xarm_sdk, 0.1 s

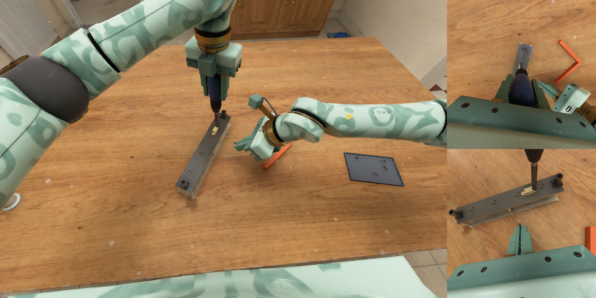R 461 -78 74, 30 53 -80, 85 -52 -2, 2. L 551 -18 192, 0 0 -100, -44 -90 0, 37. Base. Camera 171 -6 515, 54 -5 -84, -8 -100 0
right.set_servo_cartesian([460.6, -77.8, 74.2, -178.3, -37.1, 57.7])
right.set_gripper_position(12)
left.set_servo_cartesian([551.0, -17.7, 191.9, -179.9, 0.0, -26.1])
left.set_gripper_position(283)
base.move(0.0, 0.0, 0.0)

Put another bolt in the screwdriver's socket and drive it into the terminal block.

right.set_servo_cartesian([468.6, -32.9, 79.1, -179.1, -41.4, 58.7])
right.set_gripper_position(0)
left.set_servo_cartesian([551.5, -17.8, 188.2, -180.1, -0.2, -26.1])
left.set_gripper_position(206)
base.move(0.2, -0.2, 0.0)
